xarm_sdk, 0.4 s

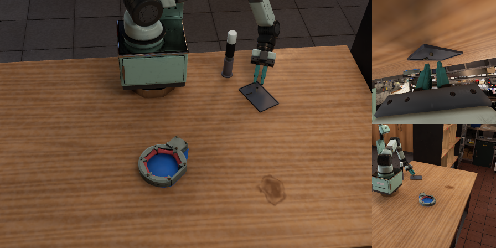R 79 425 46, 78 -28 -56, 34 94 0, 17. Camera 1486 -98 1429, -65 11 -75, 12 99 4
arm.set_servo_cartesian([78.6, 425.1, 46.1, -179.8, 55.9, 160.3])
arm.set_gripper_position(155)

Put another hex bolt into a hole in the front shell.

arm.set_servo_cartesian([76.5, 424.6, 31.4, -180.0, 56.0, 160.4])
